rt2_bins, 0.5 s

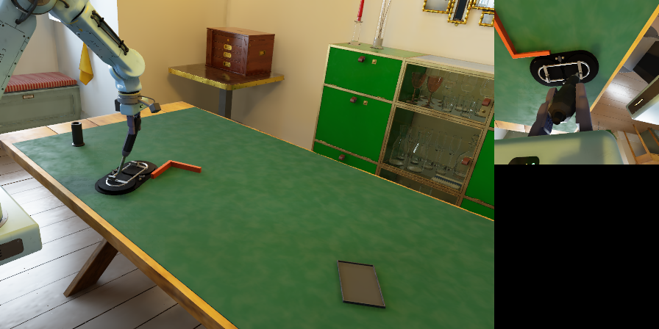R 520 7 211, 4 -3 -100, -86 -50 -2, 28. Base. Camera -91 -993 640, 69 59 -42, 68 -73 8

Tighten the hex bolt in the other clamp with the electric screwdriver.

0 160 186 137 85 106 130 255 128 128 128
